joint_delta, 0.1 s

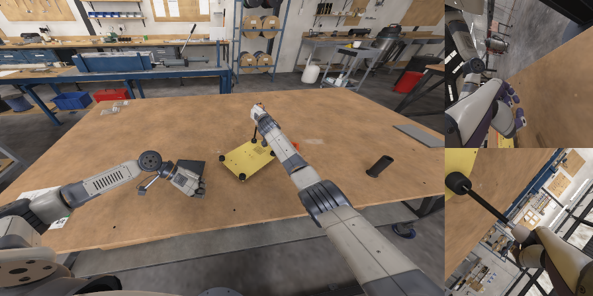R joints 62 -2 -40 43 -16 -21 -43, 882 -54 201, 90 -42 -5, 42 90 -11, 0, tips 35 64 103, 20 38 67, 5 37 67, -9 33 63, -22 31 61. L joints 27 62 -41 116 103 -57 -103, 439 172 57, 46 -34 -82, 52 85 -5, 3, tips 17 -34 107, 18 -60 108, 6 -43 74, -10 -40 66, -21 -39 59. Torso joints 622. Base. Head 12 42. Camera 133 17 580, 73 15 -67, 20 -98 0

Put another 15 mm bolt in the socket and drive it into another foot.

R498498501495497503504500t499501499i501509490m500509490r499511490l500508485 L499501500501500501500501t501500500i500500500m500500500r500500499l500500500 B500500500 E500500
